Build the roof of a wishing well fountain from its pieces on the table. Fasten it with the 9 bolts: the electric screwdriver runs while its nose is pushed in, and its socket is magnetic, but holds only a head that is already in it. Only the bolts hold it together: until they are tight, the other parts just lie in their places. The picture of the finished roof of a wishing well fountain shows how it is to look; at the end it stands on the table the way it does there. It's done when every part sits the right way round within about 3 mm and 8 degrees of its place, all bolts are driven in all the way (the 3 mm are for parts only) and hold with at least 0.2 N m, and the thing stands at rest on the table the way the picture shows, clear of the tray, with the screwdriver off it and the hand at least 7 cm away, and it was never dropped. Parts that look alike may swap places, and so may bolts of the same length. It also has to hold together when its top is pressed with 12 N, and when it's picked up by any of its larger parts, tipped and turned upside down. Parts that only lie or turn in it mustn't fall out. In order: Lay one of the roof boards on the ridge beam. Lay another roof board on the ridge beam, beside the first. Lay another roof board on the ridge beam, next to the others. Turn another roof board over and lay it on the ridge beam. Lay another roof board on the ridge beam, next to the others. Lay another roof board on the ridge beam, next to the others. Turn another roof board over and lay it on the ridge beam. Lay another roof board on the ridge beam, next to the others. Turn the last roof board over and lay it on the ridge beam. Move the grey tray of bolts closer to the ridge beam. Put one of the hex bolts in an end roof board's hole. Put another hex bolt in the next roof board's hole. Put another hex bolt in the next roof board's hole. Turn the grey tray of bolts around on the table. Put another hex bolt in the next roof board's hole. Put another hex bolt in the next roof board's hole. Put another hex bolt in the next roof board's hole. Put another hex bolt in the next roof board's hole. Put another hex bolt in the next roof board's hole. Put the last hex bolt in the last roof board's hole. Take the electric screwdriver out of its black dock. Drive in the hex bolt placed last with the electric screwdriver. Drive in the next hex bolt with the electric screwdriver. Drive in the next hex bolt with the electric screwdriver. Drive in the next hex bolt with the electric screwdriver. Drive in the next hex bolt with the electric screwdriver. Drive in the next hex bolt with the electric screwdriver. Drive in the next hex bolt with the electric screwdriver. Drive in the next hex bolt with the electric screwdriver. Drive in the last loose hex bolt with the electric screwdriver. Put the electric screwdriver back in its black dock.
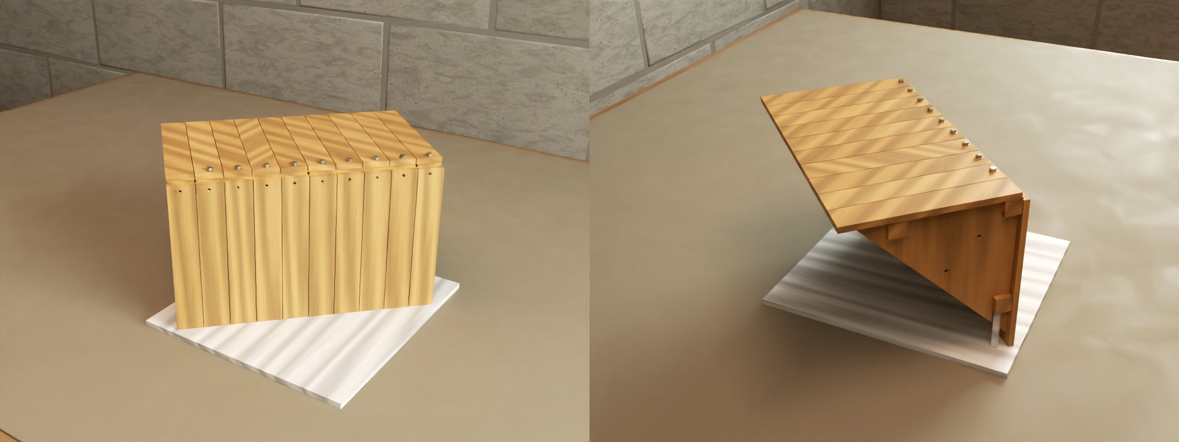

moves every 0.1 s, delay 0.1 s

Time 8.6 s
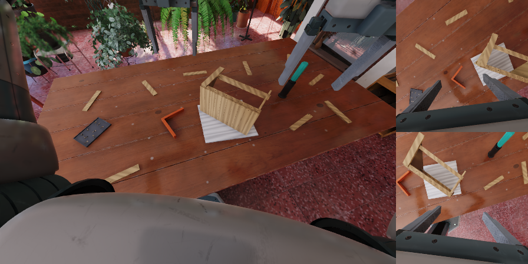C559 R574560323500600500599500484128e641529290 L479564373500600500599500484128e403506337

R499470498e500472501 L499470498e501471502
R499475499 L499475499
R499484499e500486502 L500484499e501485502
hold
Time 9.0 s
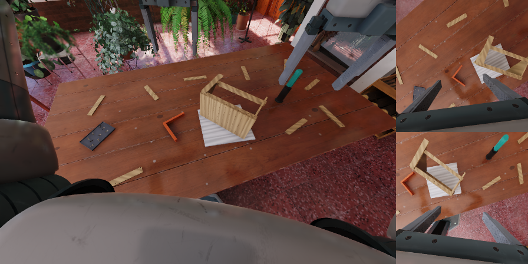C559 R574559323500600500599500484128e641530290 L479563373500600500599500484128e403506337

hold
R500499499 L499499499
hold
hold
